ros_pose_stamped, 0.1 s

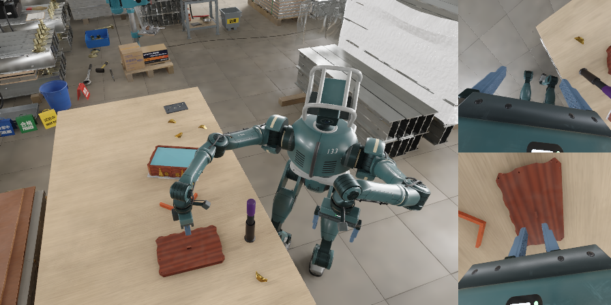R 612 -357 151, 0 0 -100, 75 67 0, 30. L 501 152 295, 0 0 -100, 0 -100 0, 110. Base. Camera 1222 144 1185, -68 -35 -65, -44 90 -2
right_pose: {position: {x: 0.6121, y: -0.3571, z: 0.1513}, orientation: {x: -0.409, y: -0.913, z: -0.001, w: 0.002}}
right_gripper: {position: 0.0303}
left_pose: {position: {x: 0.5006, y: 0.1521, z: 0.2950}, orientation: {x: 1.000, y: 0.000, z: 0.001, w: 0.001}}
left_gripper: {position: 0.1100}
base: {forward: 0.0000, left: 0.0000, turn_left: 0.000}

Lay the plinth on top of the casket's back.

right_pose: {position: {x: 0.6168, y: -0.3591, z: 0.1393}, orientation: {x: -0.415, y: -0.910, z: -0.002, w: 0.001}}
left_pose: {position: {x: 0.5006, y: 0.1521, z: 0.2949}, orientation: {x: 1.000, y: 0.000, z: 0.001, w: 0.001}}
